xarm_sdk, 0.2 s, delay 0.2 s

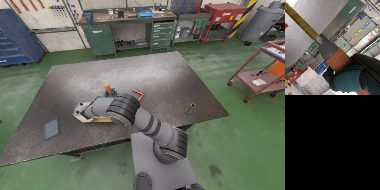R 439 227 1049, 23 -97 -8, 97 23 -5, 0, tips 30 55 86, 16 30 60, 5 29 59. Base. Camera 11 145 1550, 58 -12 -80, -20 -98 0
arm.set_servo_cartesian([438.9, 227.3, 1048.7, -145.1, 84.5, 138.3])
arm.set_gripper_position(0)
arm.move_thumb(30.3, 54.7, 85.5)
arm.move_index(16.4, 29.7, 59.6)
arm.move_middle(4.8, 29.0, 58.9)
base.move(0.0, 0.0, 0.0)

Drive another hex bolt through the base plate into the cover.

arm.set_servo_cartesian([438.6, 227.5, 1045.3, -143.1, 84.4, 140.3])
arm.move_thumb(28.4, 58.2, 83.7)
arm.move_index(18.6, 37.9, 44.7)
arm.move_middle(5.0, 39.0, 46.9)
